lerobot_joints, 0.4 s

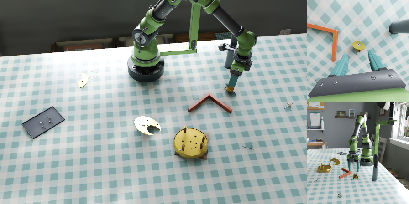R joints -54 27 10 104 -20 64 -13, 185 357 847, -6 -5 -100, -87 50 3, 60. Camera 1229 -98 1974, -64 7 -76, 11 99 0
{"j1.pos": -53.6, "j2.pos": 26.5, "j3.pos": 10.1, "j4.pos": 103.7, "j5.pos": -20.3, "j6.pos": 63.5, "j7.pos": -12.7, "grip.pos": 64}

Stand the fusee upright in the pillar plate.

{"j1.pos": -52.0, "j2.pos": 36.3, "j3.pos": 9.2, "j4.pos": 92.2, "j5.pos": -21.2, "j6.pos": 80.7, "j7.pos": -15.9, "grip.pos": 64}
